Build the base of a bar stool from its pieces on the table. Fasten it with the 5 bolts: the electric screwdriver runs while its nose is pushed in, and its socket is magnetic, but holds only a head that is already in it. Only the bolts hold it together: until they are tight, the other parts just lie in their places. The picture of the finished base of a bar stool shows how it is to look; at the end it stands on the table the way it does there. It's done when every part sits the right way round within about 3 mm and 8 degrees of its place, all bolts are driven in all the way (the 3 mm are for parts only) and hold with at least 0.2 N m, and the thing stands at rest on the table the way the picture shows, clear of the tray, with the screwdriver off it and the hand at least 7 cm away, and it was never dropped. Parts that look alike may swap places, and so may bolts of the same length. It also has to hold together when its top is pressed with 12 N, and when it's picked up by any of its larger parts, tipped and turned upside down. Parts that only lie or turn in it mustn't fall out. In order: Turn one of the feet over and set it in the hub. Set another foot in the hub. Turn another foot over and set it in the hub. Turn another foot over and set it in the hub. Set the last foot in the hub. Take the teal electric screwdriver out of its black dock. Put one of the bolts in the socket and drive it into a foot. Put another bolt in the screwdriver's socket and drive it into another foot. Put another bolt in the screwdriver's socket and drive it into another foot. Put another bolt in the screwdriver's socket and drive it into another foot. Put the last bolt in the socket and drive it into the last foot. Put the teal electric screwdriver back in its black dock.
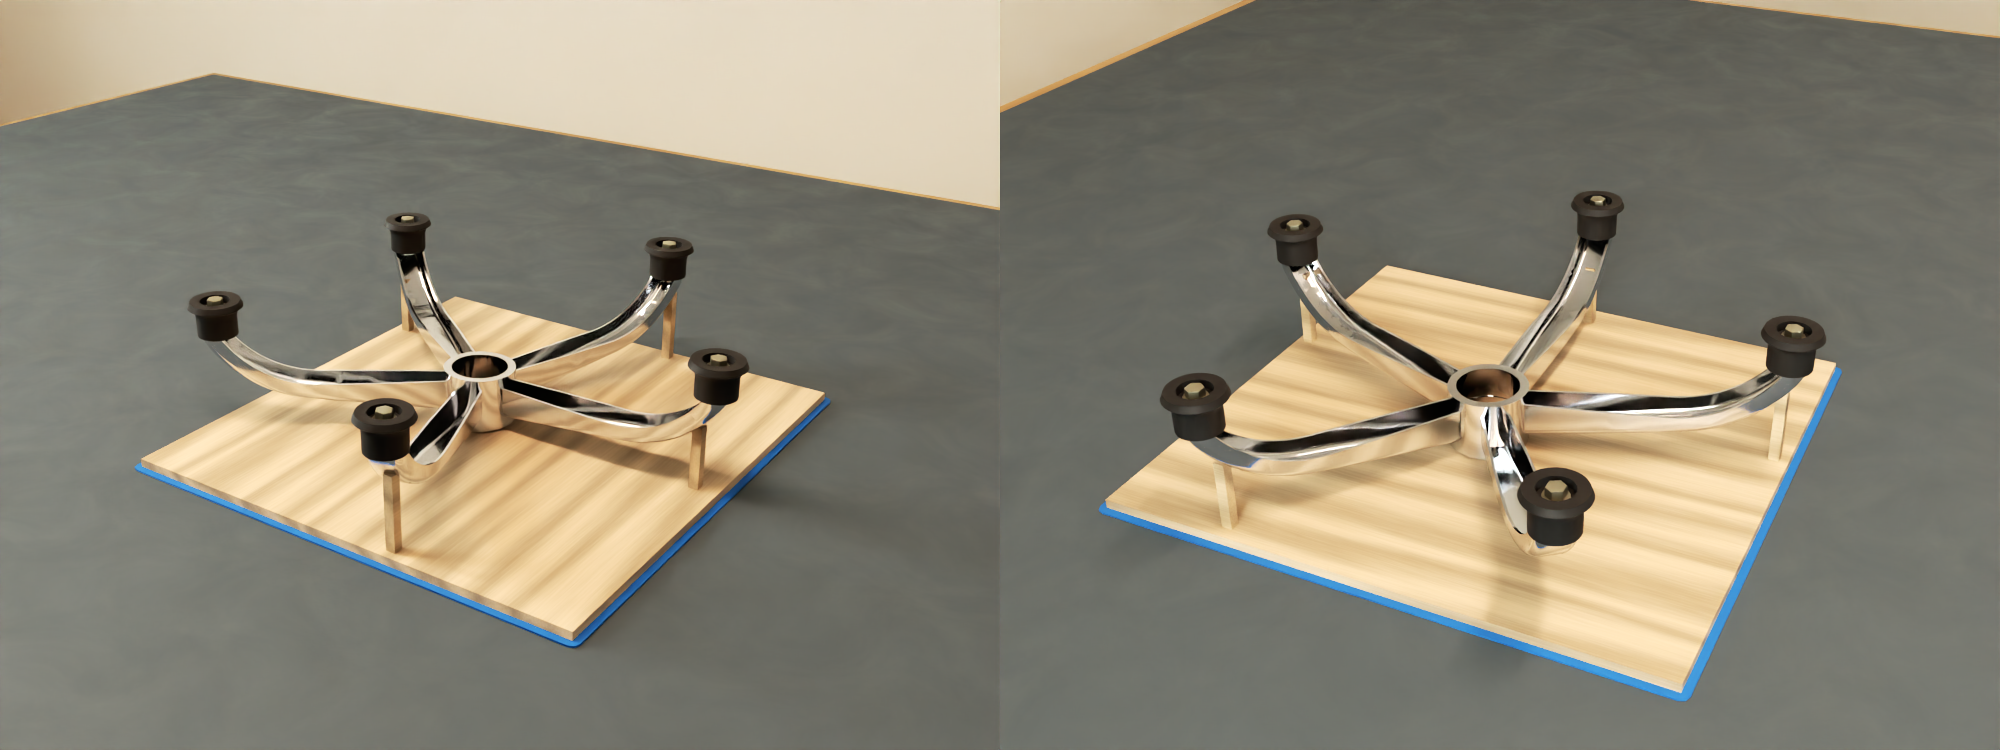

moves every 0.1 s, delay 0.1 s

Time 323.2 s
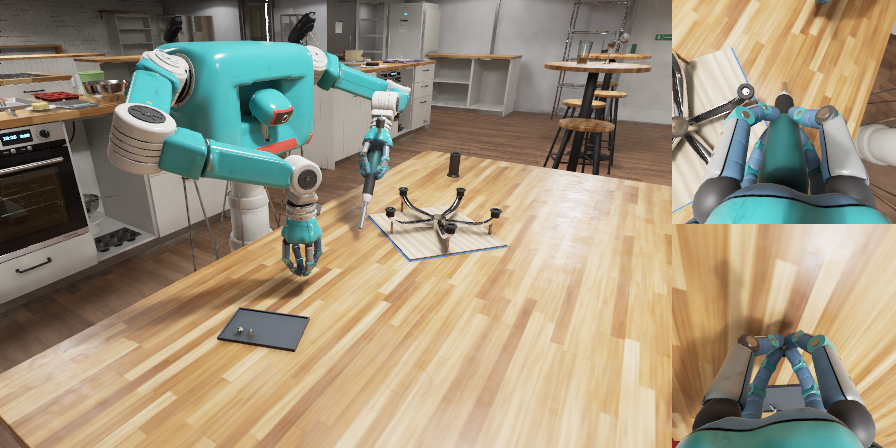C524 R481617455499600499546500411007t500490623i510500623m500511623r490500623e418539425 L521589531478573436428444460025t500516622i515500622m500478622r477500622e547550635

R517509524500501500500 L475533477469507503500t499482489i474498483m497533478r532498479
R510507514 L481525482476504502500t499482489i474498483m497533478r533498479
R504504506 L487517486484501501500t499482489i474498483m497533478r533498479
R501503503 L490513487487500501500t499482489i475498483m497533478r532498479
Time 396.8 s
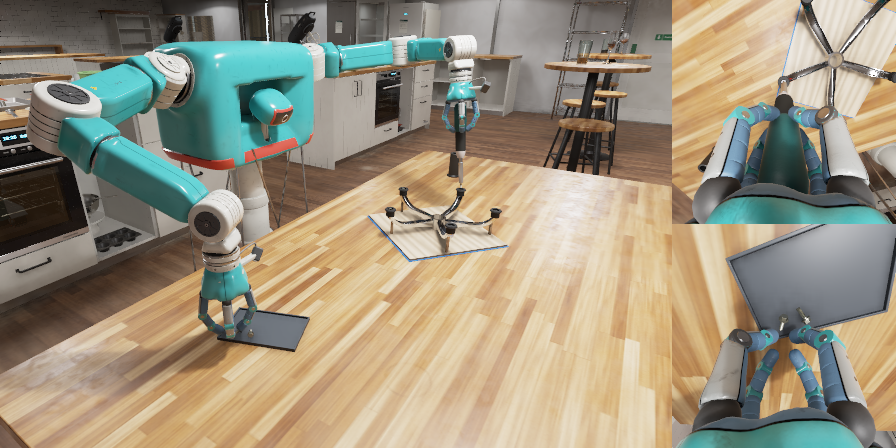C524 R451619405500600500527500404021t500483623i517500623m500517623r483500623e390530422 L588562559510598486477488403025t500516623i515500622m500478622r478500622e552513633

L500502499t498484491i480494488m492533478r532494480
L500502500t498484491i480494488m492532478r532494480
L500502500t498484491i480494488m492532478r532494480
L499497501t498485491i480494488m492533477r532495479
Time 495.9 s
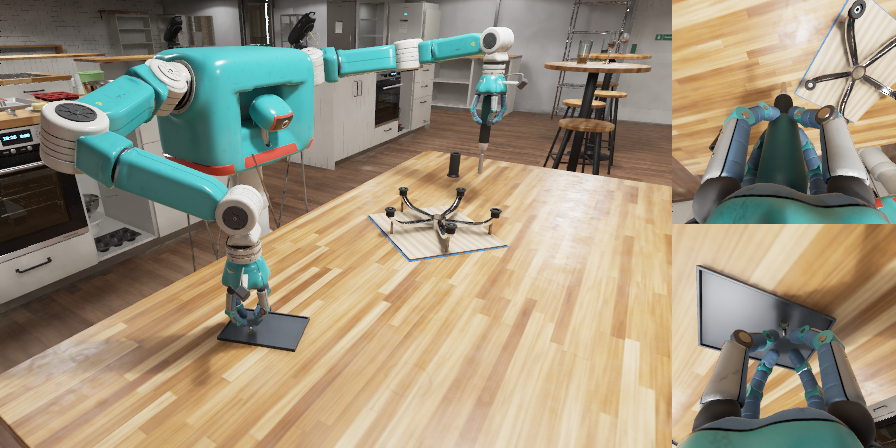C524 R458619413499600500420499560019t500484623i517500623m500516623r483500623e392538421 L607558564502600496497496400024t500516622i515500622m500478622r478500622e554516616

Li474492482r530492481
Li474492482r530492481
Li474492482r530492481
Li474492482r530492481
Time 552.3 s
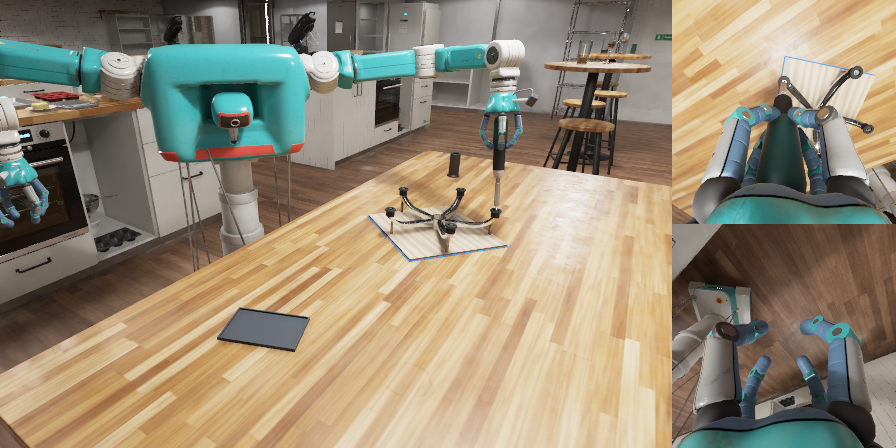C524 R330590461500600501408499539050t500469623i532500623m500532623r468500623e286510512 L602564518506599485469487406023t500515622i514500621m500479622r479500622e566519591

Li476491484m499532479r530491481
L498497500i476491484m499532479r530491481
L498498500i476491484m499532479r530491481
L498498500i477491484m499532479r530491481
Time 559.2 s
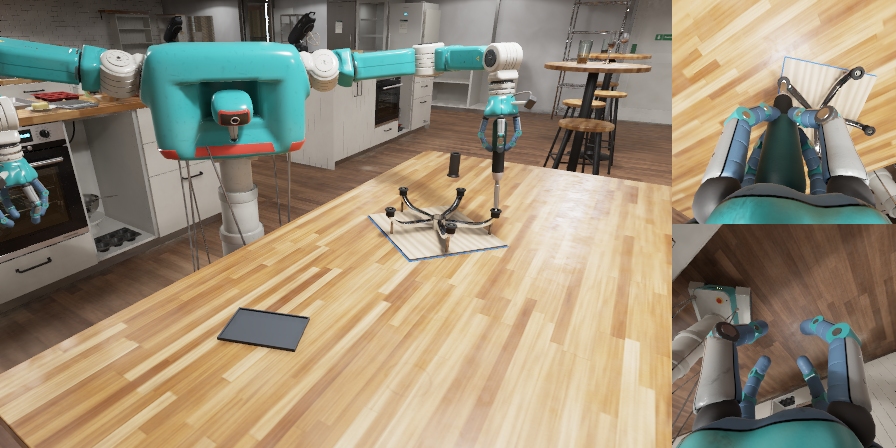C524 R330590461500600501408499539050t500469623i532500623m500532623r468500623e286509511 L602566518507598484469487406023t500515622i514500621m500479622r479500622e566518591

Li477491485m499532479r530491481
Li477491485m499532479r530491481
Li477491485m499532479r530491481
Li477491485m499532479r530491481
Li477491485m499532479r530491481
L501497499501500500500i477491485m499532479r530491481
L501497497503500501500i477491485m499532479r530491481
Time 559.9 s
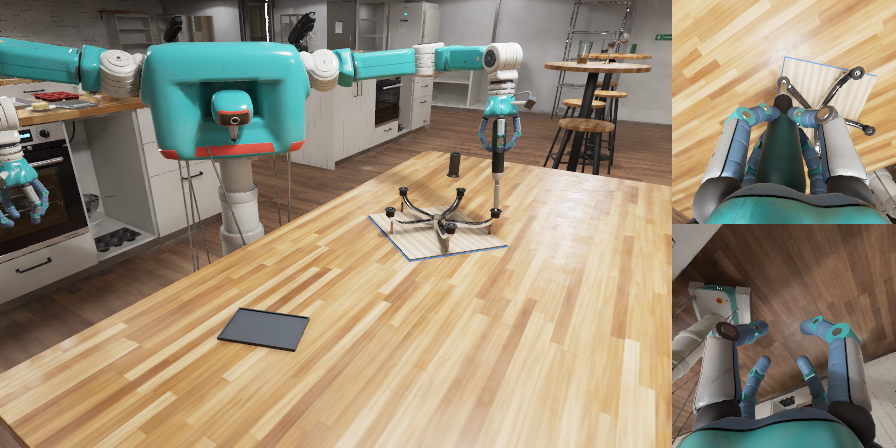C524 R330590461500600501408499539050t500469623i532500623m500532623r468500623e286509511 L602566518507598484469487406023t500515622i514500621m500479622r479500622e566518592

L502498494504500502500i477491485m499532478r530491481
L503498493505500502500i477491485m499532479r530491481
L503497493505500503500i477491485m498532479r530491481
L502497493505500503500i477491485m498532478r530491481
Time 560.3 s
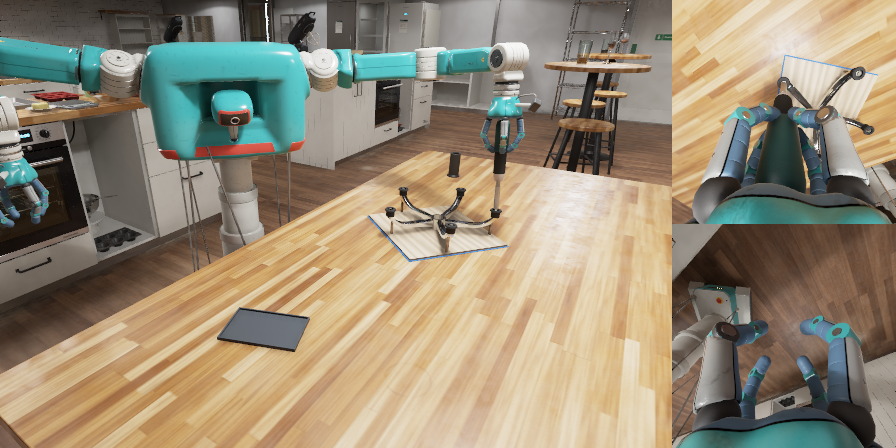C524 R330590461500600501408499539050t500469623i532500623m500532623r468500623e286509511 L602566516505599489470491405023t500515622i514500621m500479622r479500622e566521585

L501497495504500502500i477491485m498532479r530491481
L500497496503500501500i477491485m498532479r530491481
L500498499i477491485m498532479r530491481
Li477491485m498532479r530491481
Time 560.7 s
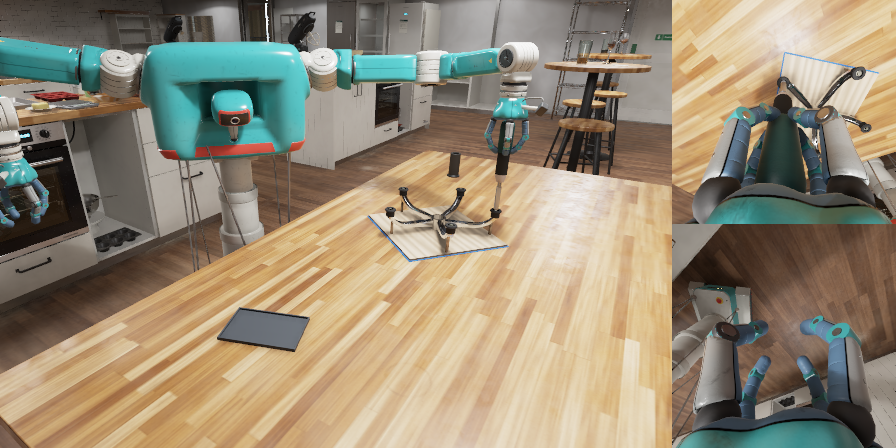C524 R330590461500600501408499539050t500469623i532500623m500532623r468500623e286509511 L604566513501600496470497405023t500515622i514500621m500479622r479500622e566523577

Li477491485m498532479r530491481
L499498501i477491485m498532479r530491481
Li477491485m498532479r530491481
Li477491485m498532479r530491481
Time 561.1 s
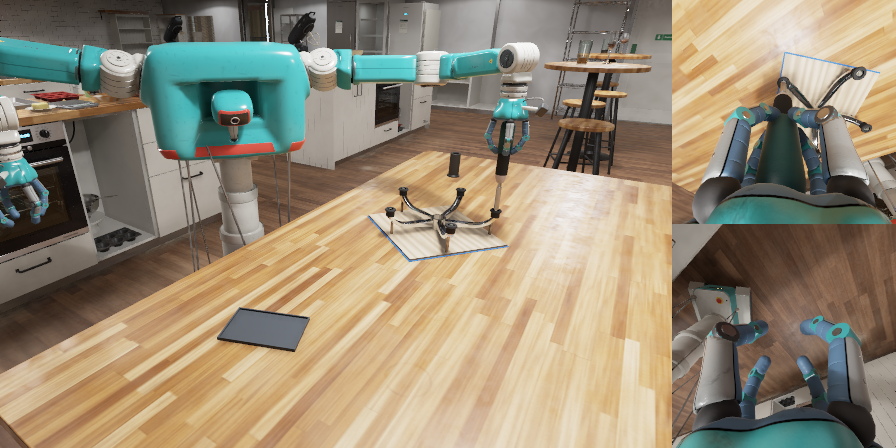C524 R330590461500600501408499539050t500469623i532500623m500532623r468500623e286509511 L604566513501600496470497405023t500515622i514500621m500479622r479500622e566523577

Li477491485m498532479r530491481
Li477491485m498532479r530491481
Li477491485m498532479r530491481
Li477491485m498532479r530491481
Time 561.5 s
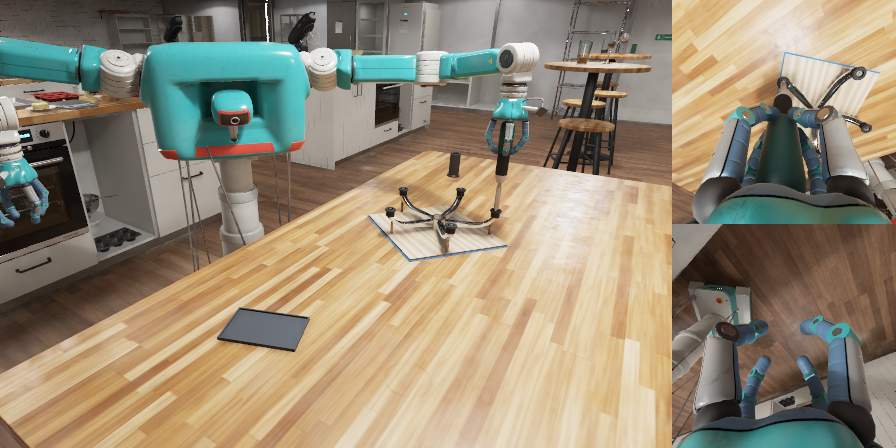C524 R330590461500600501408499539050t500469623i532500623m500532623r468500623e286509511 L604566513502600496470497405023t500515622i514500621m500479622r479500622e566523577

L500500501i477491485m498532479r530491481
L499501501i477491485m499532479r530491481
L499503501i477491485m498532479r530491481
Li477491485m499532479r530491481
L500503500i477491485m499532479r530491481
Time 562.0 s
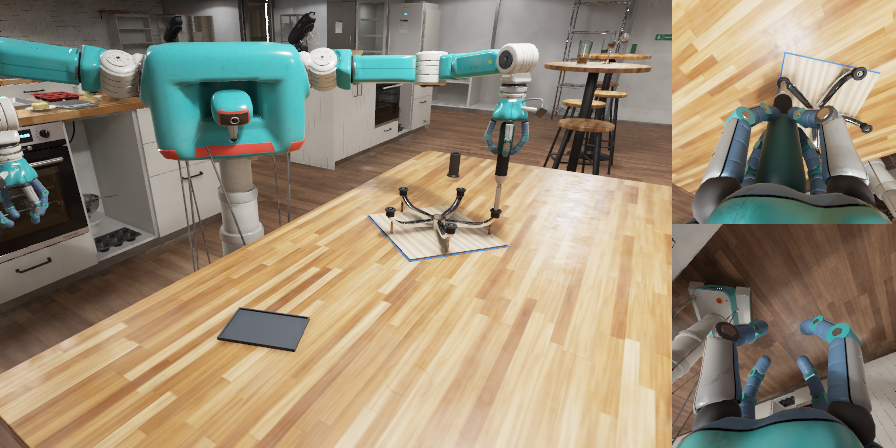C524 R330590461500600501408499539050t500469623i532500623m500532623r468500623e286509511 L604567513502600496470497405023t500515622i514500621m500479622r479500622e566523577

Li477491485m499532479r530491481
L499503500i477491485m499532479r530491481
L499504501i477491485m499532479r530491481
Li477491485m499532479r530491481
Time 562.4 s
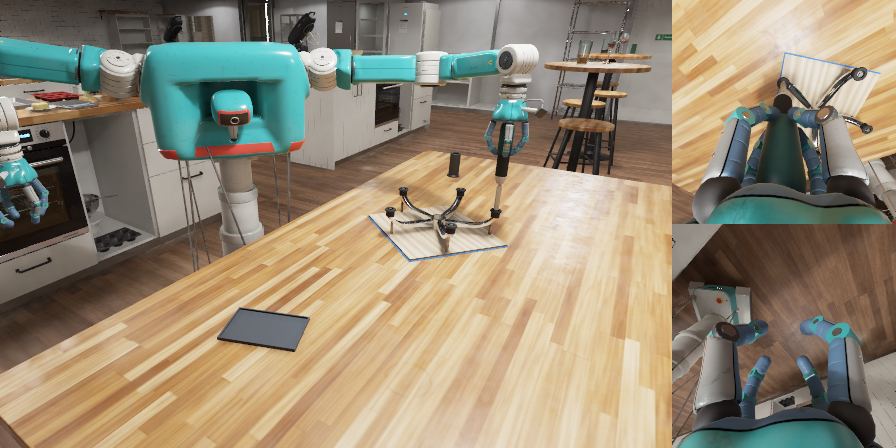C524 R330590461500600501408499539050t500469623i532500623m500532623r468500623e286509511 L603567513502600496470497405023t500515622i514500621m500479622r479500622e566523577

L500503501i477491485m499532479r530491481
L500504501i477491485m499532479r530491481
Li477491485m499532479r530491481
Li477491485m499532479r530491481
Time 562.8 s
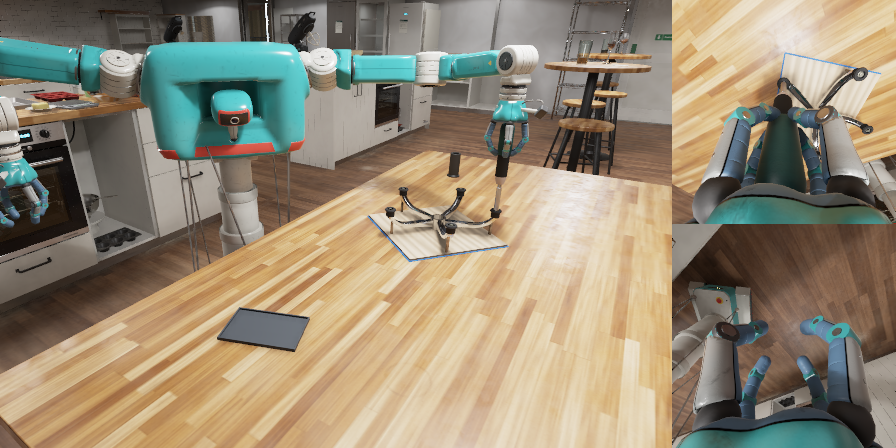C524 R330590461500600501408499539050t500469623i532500623m500532623r468500623e286509511 L604568513502600496470497405023t500515622i514500621m500479622r479500622e566523577

L499504500i477491485m499532479r530491481
L500504500i477491485m499532479r530491481
L501504500i477491485m499532479r530491481
Li477491485m499532479r530491481
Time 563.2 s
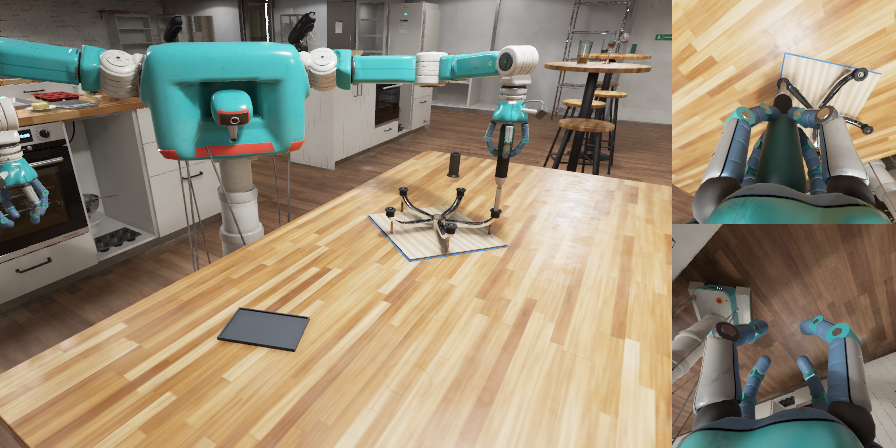C524 R330590461500600501408499539050t500469623i532500623m500532623r468500623e286509511 L604568513502600496470497405023t500515622i514500621m500479622r479500622e566524577

Li477491485m499532479r530491481
L500504501i477491485m499532479r530491481
Li477491485m499532479r530491481
L500504501i477491485m499532479r530491481
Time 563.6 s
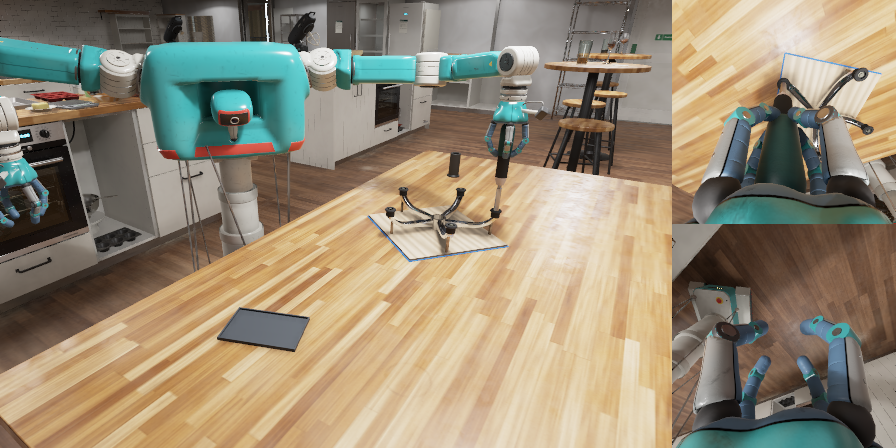C524 R330590461500600501408499539050t500469623i532500623m500532623r468500623e286509511 L604568513502600496470497405023t500515622i514500621m500479622r479500622e566524576

Li477491485m499532479r530491481
L500504501i477491485m499532479r530491481
Li477491485m499532479r530491481
Li477491485m499532479r530491481
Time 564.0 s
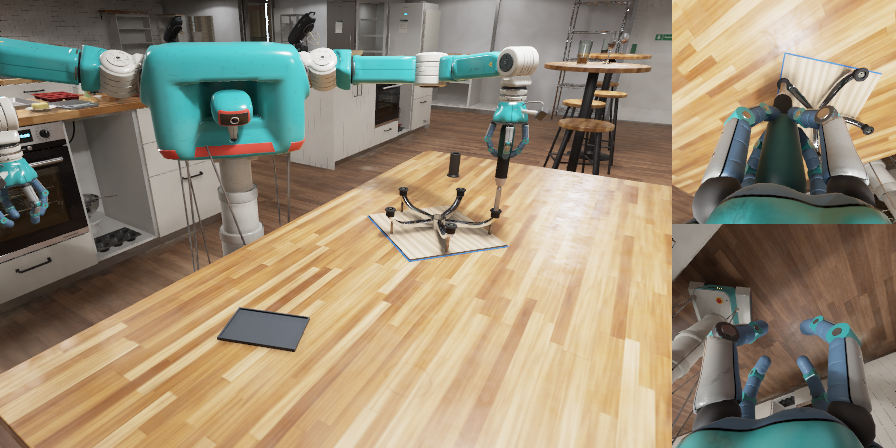C524 R330590461500600501408499539050t500469623i532500623m500532623r468500623e286509511 L604568513502600496470497405023t500515622i514500621m500479622r479500622e566524576

L501504501i477491485m499532479r530491481
Li477491485m499532479r530491481
L500504500i477491485m499532479r530491481
Li477491485m499532479r530491481
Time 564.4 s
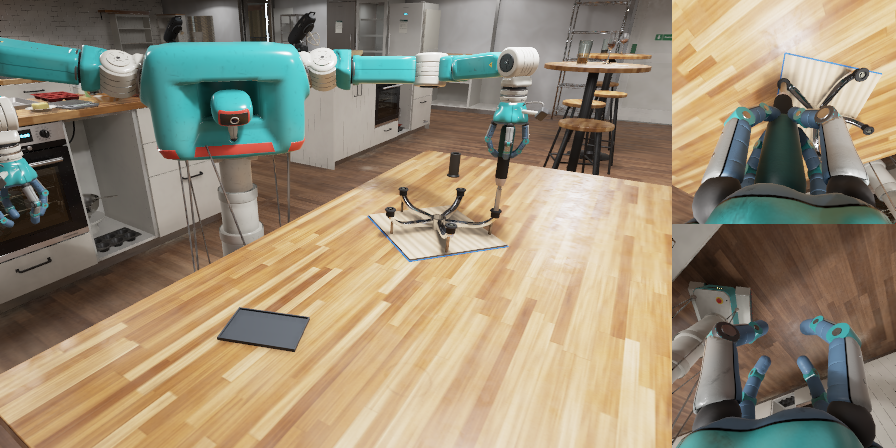C524 R330590461500600501408499539050t500469623i532500623m500532623r468500623e286509511 L604569513501600496470497405023t500515622i514500621m500479622r479500622e566524576

L500504501i477491485m499532479r530491481
L500504501i477491485m499532479r530491481
Li477491485m499532479r530491481
L500504501i477491485m499532479r530491481
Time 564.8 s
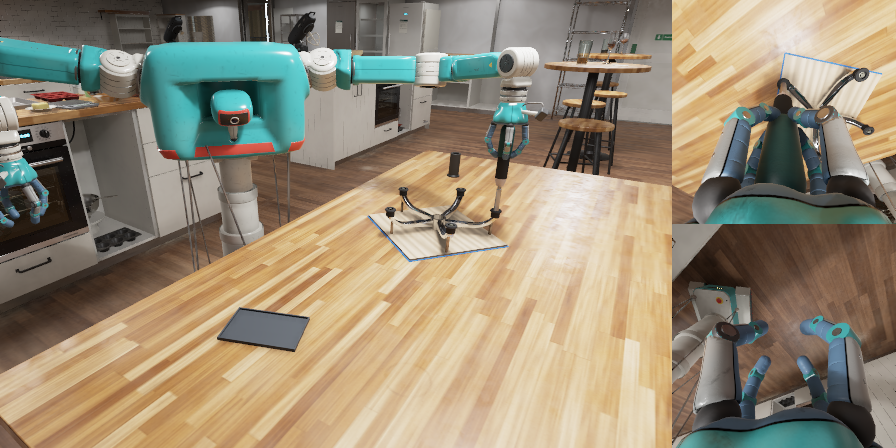C524 R330590461500600501408499539050t500469623i532500623m500532623r468500623e286509511 L604569513501600496470497405023t500515622i514500621m500479622r479500622e566524576

Li477491485m499532479r530491481
L500504501i477491485m499532479r530491481
Li477491485m499532479r530491481
Li477491485m499532479r530491481
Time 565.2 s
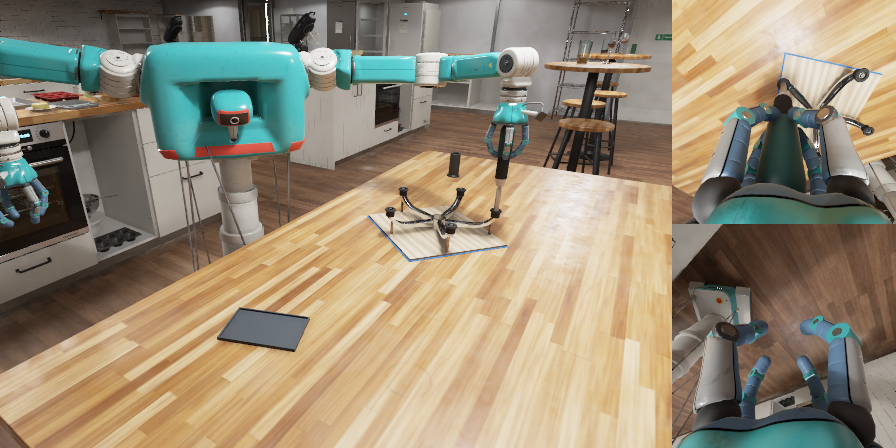C524 R330590461500600501408499539050t500469623i532500623m500532623r468500623e286509511 L604569513502600496470497405023t500515622i514500621m500479622r479500622e566524576

Li477491485m499532479r530491481
Li477491485m499532479r530491481
Li477491485m499532479r530491481
Li477491485m499532479r530491481e500492500
Li477491485m499532479r530491481
L500504500500499501500i477491485m499532479r530491481
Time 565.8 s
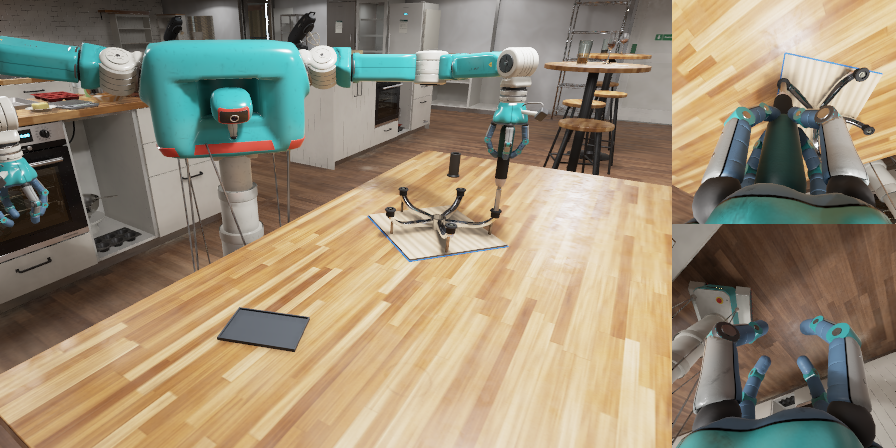C524 R330589461500600500408499539050t500469623i532500623m500532623r468500623e286508511 L604568513502600496470497405023t500515622i514500621m500479622r479500622e566523577

L500503500501497501500i477491485m499532479r530491481
R501498500 L500501500501495501500i477491485m499532479r530491481
L500501501500494501500i477491485m499532479r530491481
L500499501500495500500i477491485m499532479r530491481
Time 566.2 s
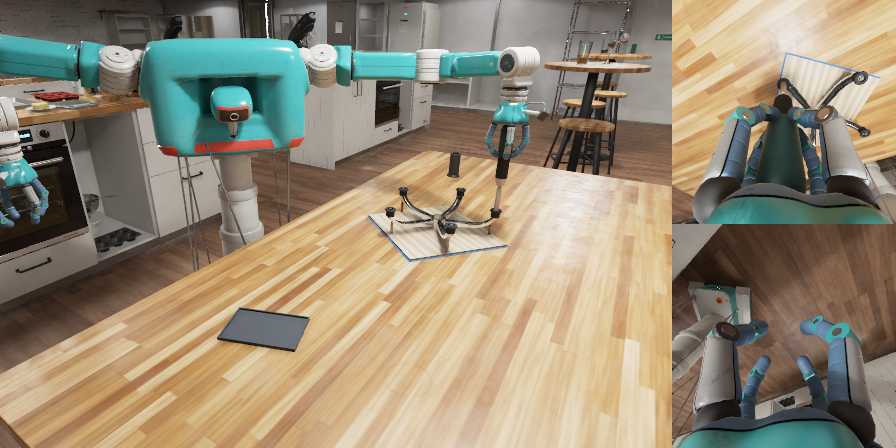C524 R330590461500600501408499539050t500469623i532500623m500532623r468500623e286508510 L604568513501600497475497403023t500515622i514500621m500479622r479500622e566522576

L500498501i477491485m499532479r530491481
L500495501i477491485m499532479r530491481
L500492501i477491485m499532479r530491481
L500491501i477491485m499532479r530491481
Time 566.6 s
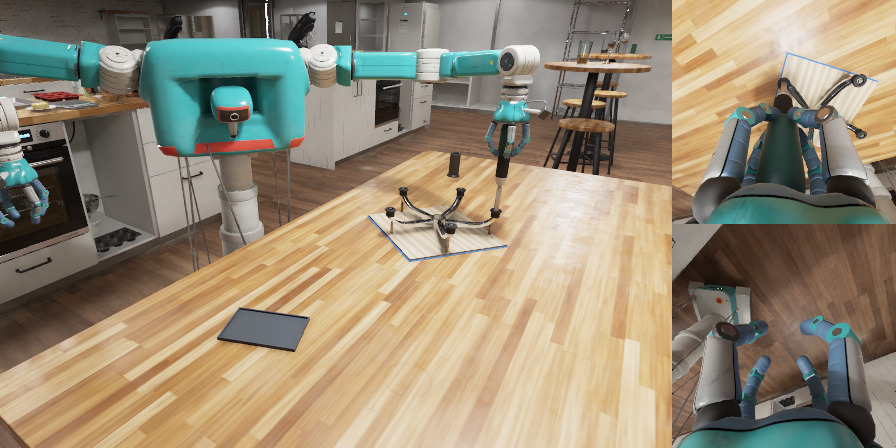C524 R330590461499600501408499539050t500469623i532500623m500532623r468500623e286508510 L604568513502600497478497402023t500515622i514500622m500479622r479500622e566521576

L499491501i477491485m499532479r530491481
Li477491485m499532479r530491481
Li477491485m499532479r530491481
Li477491485m499532479r530491481
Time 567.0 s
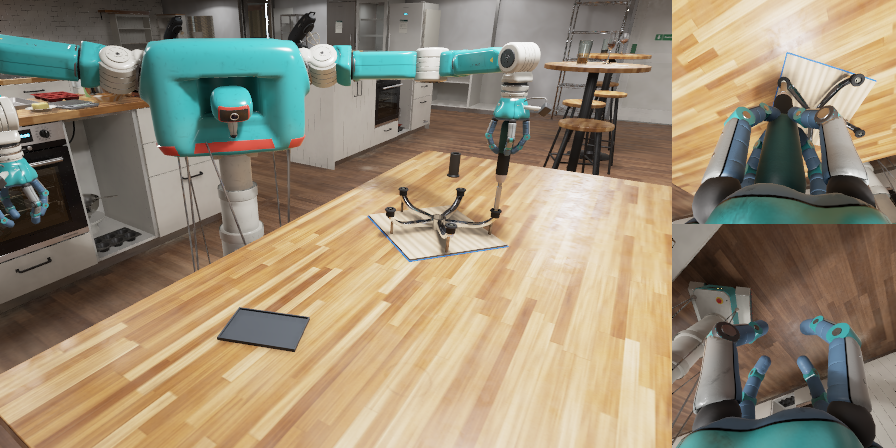C524 R330590461500600501408499539050t500469623i532500623m500532623r468500623e286508510 L604566513502600497478497402023t500515622i514500622m500479622r479500622e566520576

Li477491485m499532479r530491481
L499492501i477491485m499532479r530491481
L499484501i477491485m499532479r530491481
L499479501i477491485m499532479r530491481
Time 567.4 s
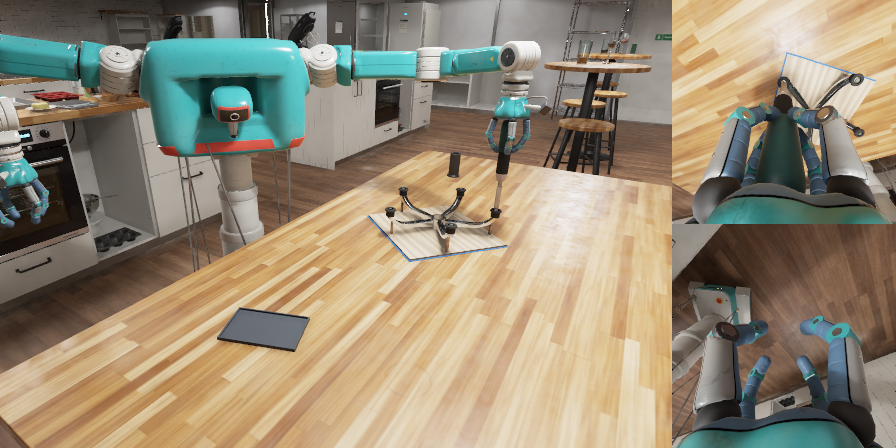C524 R330590461499600501408499539050t500469623i532500623m500532623r468500623e286508510 L604565513502600497478497402023t500515622i514500622m500479622r479500622e566520576

L499478501i477491485m499532479r530491481
L500483500i477491485m499532479r530491481
Li477491485m499532479r530491481
Li477491485m499532479r530491481
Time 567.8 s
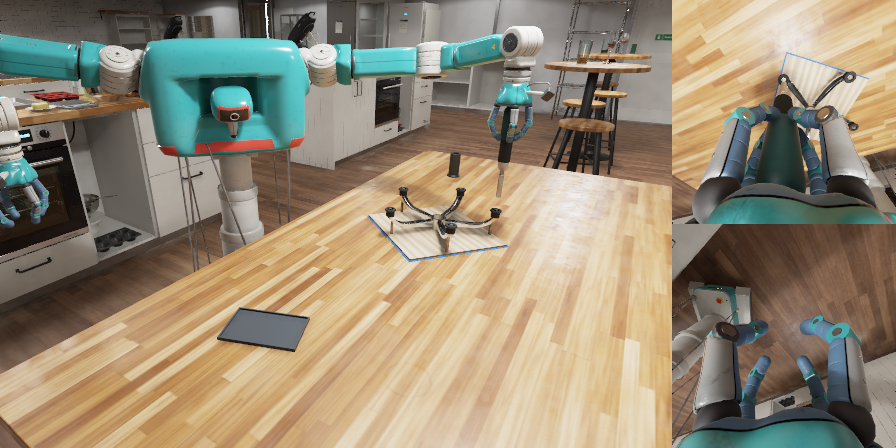C524 R330590461500600501408499539050t500469623i532500623m500532623r468500623e286508510 L604558513502600497478497402023t500515622i514500622m500479622r479500622e565517575

Li477491485m499532479r530491481
L499497501i477491485m499532479r530491481
Li477491485m499532479r530491481
Li477491485m499532479r530491481
Li477491485m499532479r530491481
Li477491485m499532479r530491481
Li477491485m499532479r530491481
Li477491485m499532479r530491481
Li477491485m498532479r530491481
Li477491485m498532479r530491481
Li477491485m498532479r530491481
Li477491485m498532479r530491481
Li477491485m498532479r530491481
Li477491485m498532479r530491481
Li477491485m498532479r530491481
Li477491485m498532479r530491481
Li477491485m498532479r530491481
Li477491485m498532479r530491481
Li477491485m498532479r530491481
Li477491485m498532479r530491481
Li477491485m498532479r530491481
Li477491485m498532479r530491481
Li477491485m498532479r530491481
Lt500484490i477491484m498532479r530491481
Li477491484m498532479r530491481
Li477491485m498532479r530491481
Li477491485m498532479r530491481
Li477491485m498532479r530491481
Li477491485m498532479r530491481
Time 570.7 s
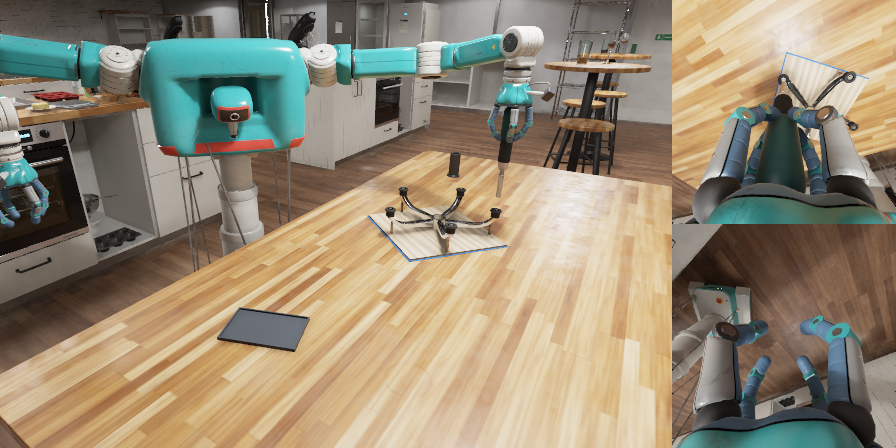C524 R330590461500600501408499539050t500469623i532500623m500532623r468500623e286508510 L604558513502600497478497402023t500515622i514500622m500479622r479500622e565517575

Li477491485m498532479r530491481
Li477491485m498532479r530491481
Li477491485m498532479r530491481
Li477491485m498532479r530491481
Li477491485m498532479r530491481
Li477491485m498532479r530491481
Li477491485m498532479r530491481
Li477491485m498532479r530491481
Li477491485m498532479r530491481
Li477491485m498532479r530491481
Li477491485m498532479r530491481
Li477491485m498532479r530491481
Li477491485m498532479r530491481
Li477491485m498532479r530491481
Li477491485m498532479r530491481
Li477491485m498532479r530491481
Li477491485m498532479r530491481
Li477491485m498532479r530491481
L500495501i477491485m498532479r530491481
L500491501i477491485m498532479r530491481
L499486501i477491485m498532479r530491481
L499480501i477491485m498532479r530491481
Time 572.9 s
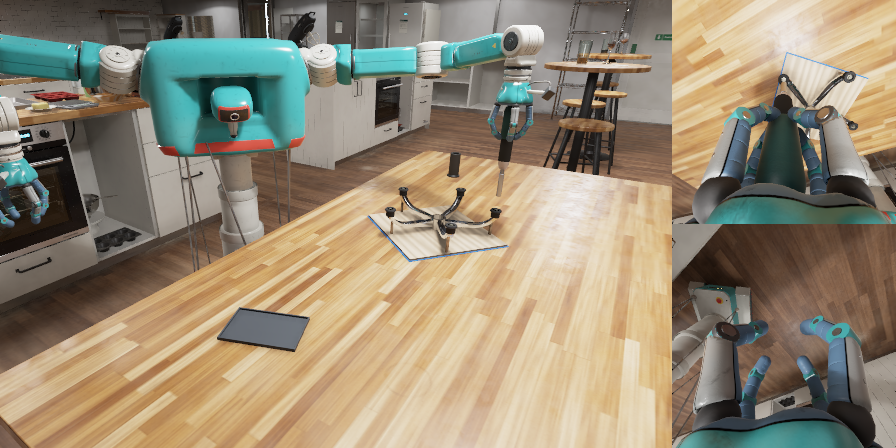C524 R330590461500600501408499539050t500469623i532500623m500532623r468500623e286508510 L604557513501600497478497402023t500515622i514500622m500479622r479500622e565517575

L498476501i477491485m498532479r530491481
L498479501i477491485m498532479r530491481
L499485502i477491485m498532479r530491481
L499491502i477491485m498532479r530491481
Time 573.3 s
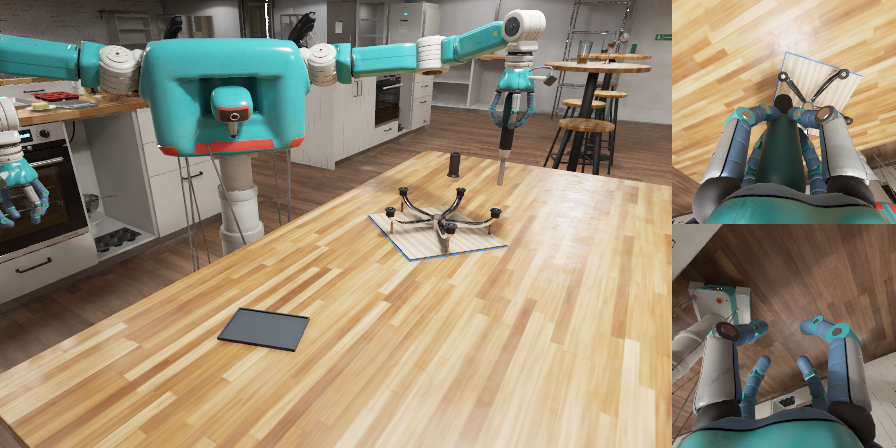C524 R330590461500600501408499539050t500469623i532500623m500532623r468500623e286508510 L604549513502600497478497402023t500515622i514500622m500479622r479500622e565514573

Li477491485m498532479r530491481
Li477491485m498532479r530491481
Li477491485m498532480r530491481
Li477491485m498532480r530491481
Li477491485m498532479r530491481
R500498500 L500497503i477491485m498532479r530491481 B500500505
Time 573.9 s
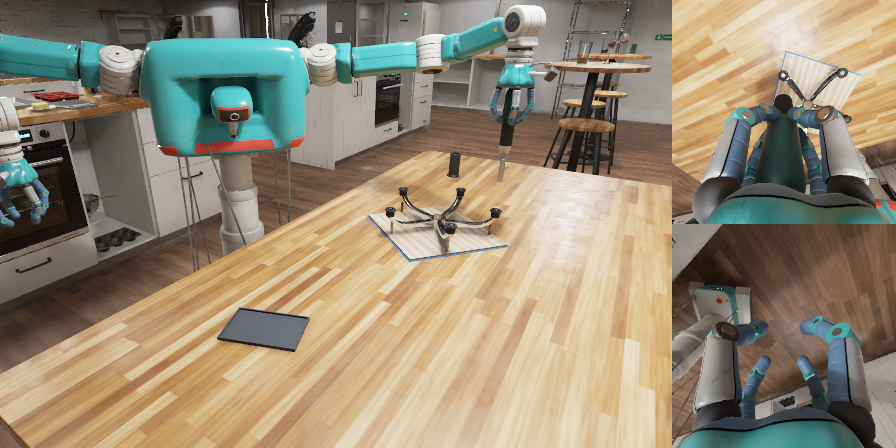C524 R330590461500600501408499539050t500469623i532500623m500532623r468500623e286508510 L603547513502600497478497402023t500515622i514500622m500478622r479500622e565513573

R504498497500499500500 L503497509500499500500i477491485m498532479r530491481 B500500514
R512498492500497500500 L506497520500497500500i477491485m498532479r530491481 B500500528
R519498489500495500500 L509497531500495500500i477491485m498532479r530491481 B499501540
R522499488500495500500 L509497535499495500500i477491485m498532479r530491481 B499502549
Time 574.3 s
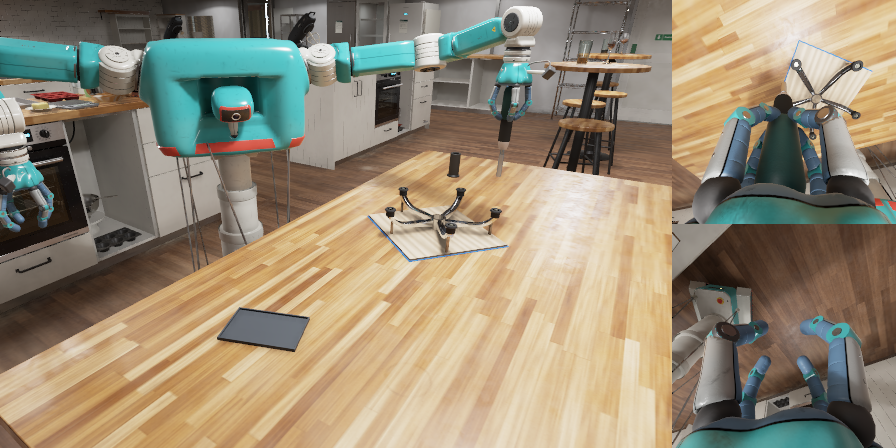C524 R340590454500600501405499531050t500469623i532500623m500532623r468500623e289509503 L608547529502600497487497401023t500515622i514500622m500479622r479500622e565513583

R522499489500495500500 L508497533499496500500i477491485m498532479r530491481 B500504558
R522499491500496500500 L506497530500496500500i477491485m498532479r530491481 B500505566
R519499494499496500500 L504497527500496501500i477491485m498532479r530491481 B499506571
R516498497499497500500 L503497523500497500500i477491485m498532479r530491481 B499509574
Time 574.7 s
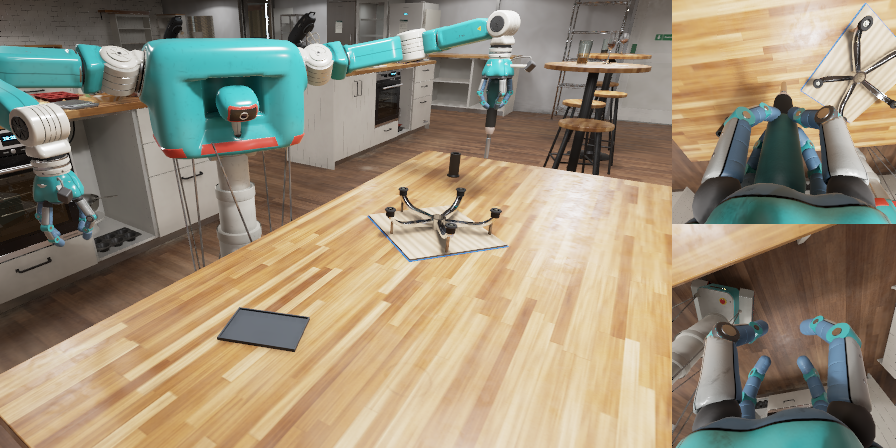C524 R371590438499600501400499506050t500469623i532500623m500532623r468500623e308514475 L613547577502600497511497401023t500515622i514500622m500479622r479500622e557509618

R513498500500498500500 L502497517500498500500i477491485m498532479r530491481 B499511575
R510499502 L503498510i477491485m498532479r530491481 B499513572
R503499503 L503498502i477491485m498532479r530491481 B498515568
R497499505500501500500 L504496498i477491485m498532479r530491481 B498518563
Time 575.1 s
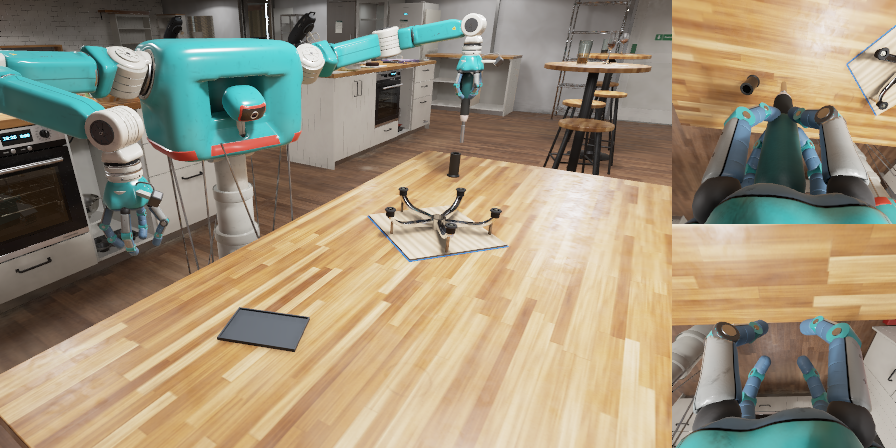C524 R408590431499600500402499480050t500469623i532500623m500532623r468500623e337516449 L606548627503600498536497407023t500515622i514500622m500478622r479500622e540507651

R493499505500502500500 L507497491500502500500i477491485m498532479r530491481 B497521555
R490499504500503500500 L509498486501503500500i477491485m498532479r530491481 B496522548
R487498502500503500500 L510498483501503500500i477491485m498532479r530491481 B496524540
R485498502500503500500 L509496482500503500500i477491485m498532479r530491481 B496526532
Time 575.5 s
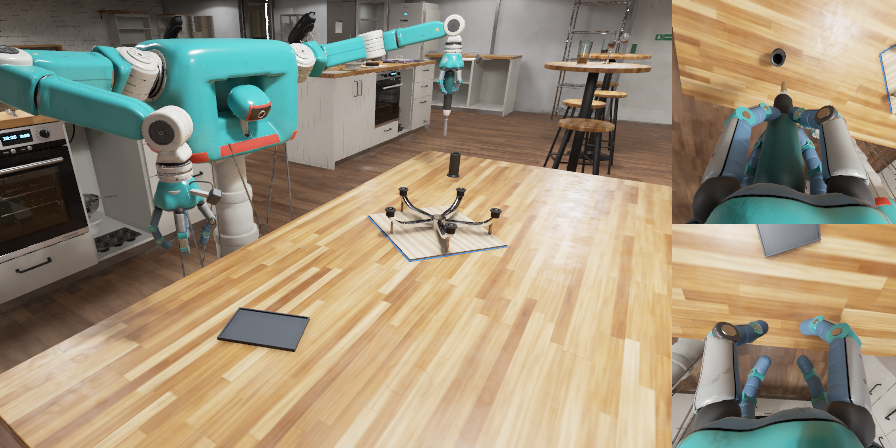C524 R428590431499600500405499468050t500469623i532500623m500532623r468500623e358515435 L598547651503600498548497412023t500515622i514500622m500479622r479500622e528510666

R484499502500504500500 L511497480500504500500i477491485m498532479r530491481 B496527521
R480499502500504499500 L512498476500505500500i477491485m498532479r530491481 B497528512
R479498501500504499500 L510496478500504499500i477491485m498532479r530491481 B506529507
R483498501500503500500 L508497481500503499500i477491485m498532479r530491481 B521529501
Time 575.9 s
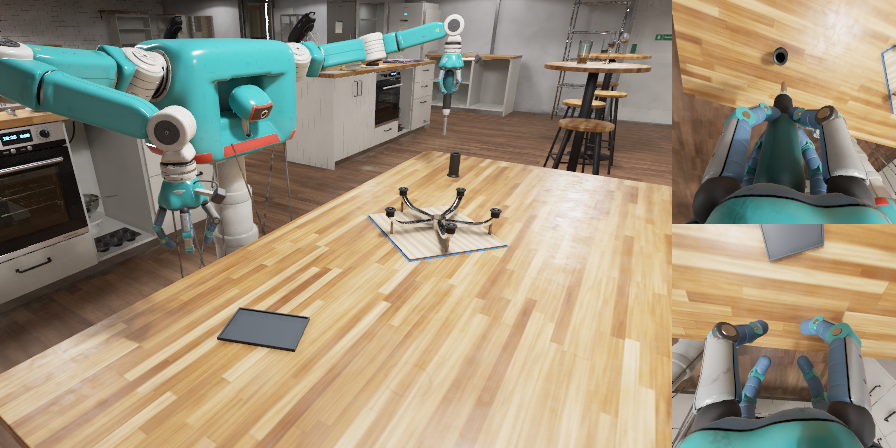C524 R429590432500600500405500467050t500469623i532500623m500532623r468500623e360512433 L598547652503600498548497412023t500515622i514500622m500479622r479500622e528512664

R486499499500504501500 L514501476500504500500i477491485m498532479r530491481 B534528484
R482502494501505501500 L518501464501505501500i477491485m498532479r530491481 B538526477
R480501495501504500500 L510496470501504500500i477491485m499532479r530491481 B532526476
R484497501 L501494487i477491485m499532479r530491481 B519526476
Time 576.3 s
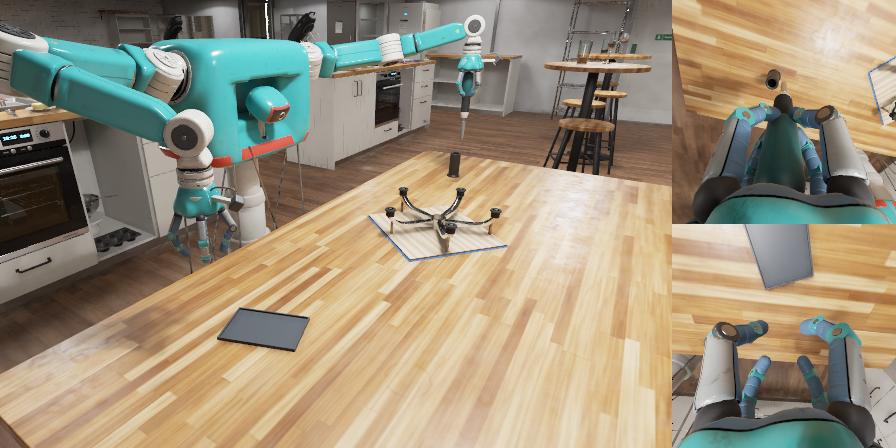C524 R438590423499600500404499471050t500469623i532500623m500532623r468500623e370508427 L615548638502600499545498411023t500515622i514500622m500479622r479500622e541513652

R490495503499501500500 L497495498i477491485m499532479r530491481
R494497500 Lt500485491i477491485m499532479r530491481
R504500497500499499500 L495497504500499500500i477491485m499532479r530491481
R515500499501497500500 L492499519500497500500i477491485m499532479r530491481
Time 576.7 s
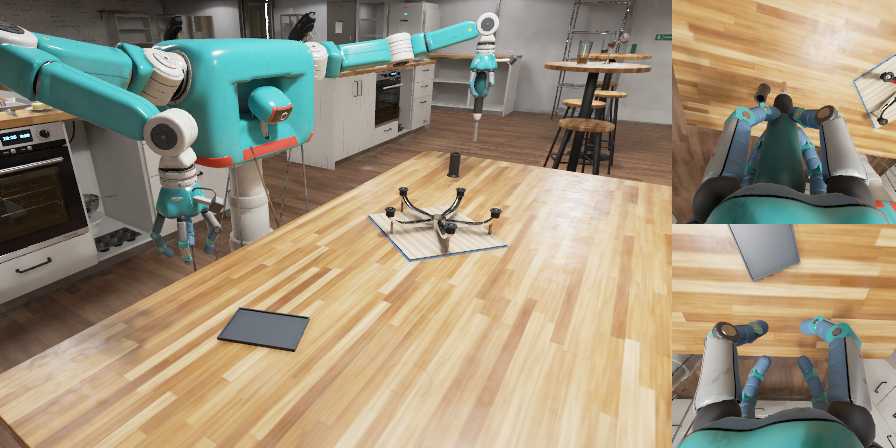C524 R432590422499600500403499476050t500469623i532500623m500532623r468500623e366507429 L620547627503600498541497409023t500515622i514500622m500479622r479500622e550513642

R514497501500497500500 L491498522i477491485m499532479r530491481
R507497501 L493496513500499500500i477491485m499532479r530491481
R502499499500499500500 L496496504500499500500i477491485m499532479r530491481
Li477491485m499532479r530491481
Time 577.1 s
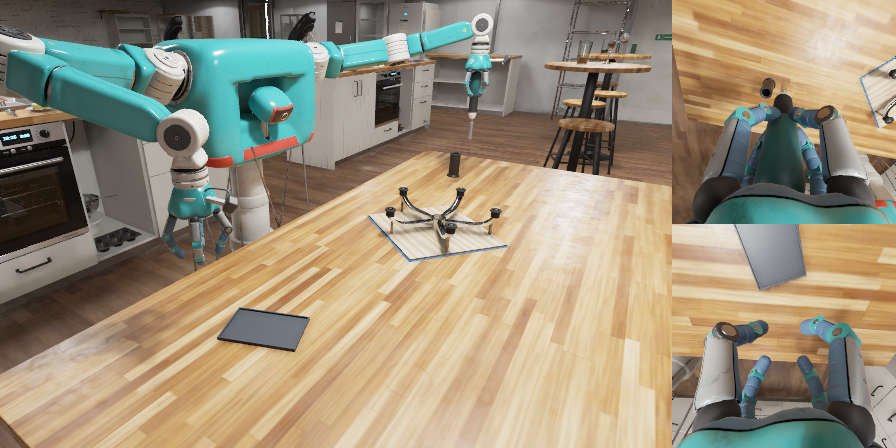C524 R437590422499600500404499473050t500469623i532500623m500532623r468500623e370509427 L617547633503600498544497410023t500515622i514500622m500479622r479500622e547513649

L499497502i477491485m499532479r530491481
R500498501 Li477491485m499532479r530491481
R498499500 L498497500i477491485m499532479r530491481 B500500500
Li477491484m499532479r530491481
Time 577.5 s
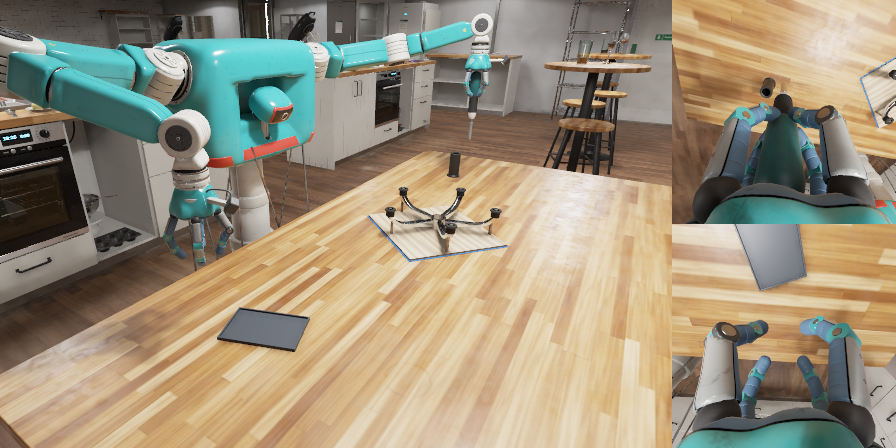C524 R437590422499600500404499472050t500469623i532500623m500532623r468500623e370510426 L617547634503600498544497410023t500515622i514500622m500479622r479500622e547513649

L500498500i477491484m499532479r530491481
R500498501 L498496502i477491485m499532479r530491481
L498496502i477491485m499532479r530491481
Li477491485m499532479r530491481
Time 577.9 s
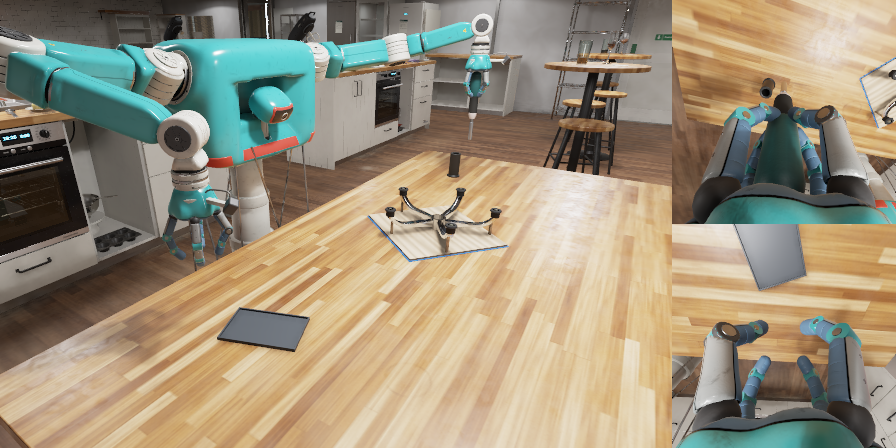C524 R437590422499600500404499473050t500469623i532500623m500532623r468500623e370510426 L618547633503600498544497410023t500515622i514500621m500479622r479500622e548513649

Li477491484m499532479r530491481
Li477491484m499532479r530491481
L498496501500499500500i477491485m499532479r530491481
L498493503i477491485m499532479r530491481
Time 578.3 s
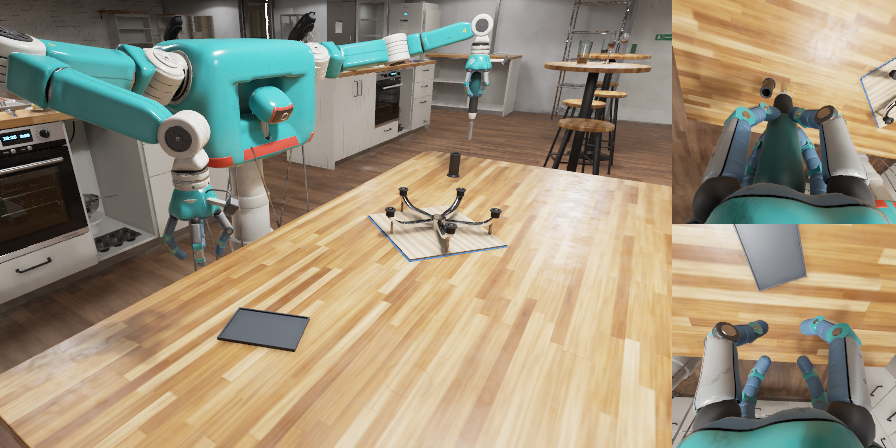C524 R437590422499600500404499473050t500469623i532500623m500532623r468500623e370510426 L618548633503600498544497410023t500515622i514500621m500479622r479500622e547513649

L496492507500497500500i477491485m499532479r530491481
L494494514500494500500i477491484m499532479r530491481
L492500521500491500500i477491484m499532479r530491481
L491508527500489500500i477491484m499532479r530491481
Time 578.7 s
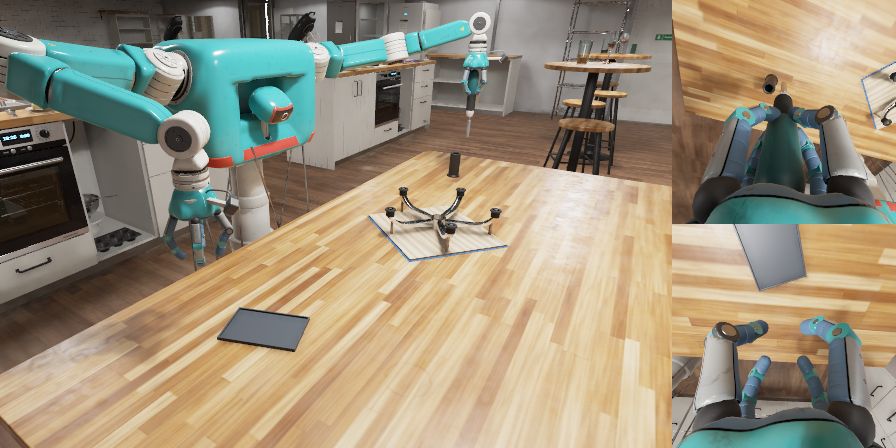C524 R437590422499600500404499473050t500469623i532500623m500532623r468500623e370510426 L616546638503600499550497413023t500515622i514500621m500479622r479500622e546512651

L490514528500489500500i477491485m499532479r530491481
L491517525500490500500i477491485m499532479r530491481
L493516518500492500500i477491484m499532479r530491481
L496510510500495500500i477491484m499532479r530491481
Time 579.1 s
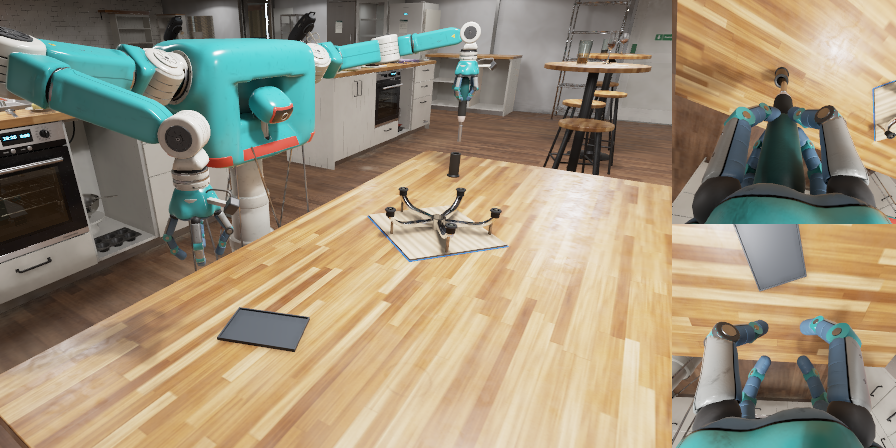C524 R437590422499600500404499472050t500469623i532500623m500532623r468500623e370510426 L612554649503600499563497423023t500515622i514500621m500479622r479500622e541513660

L497504505i477491484m499532479r530491481
Li477491484m499532479r530491481
Li477491484m499532479r530491481
Li477491484m499532479r530491481
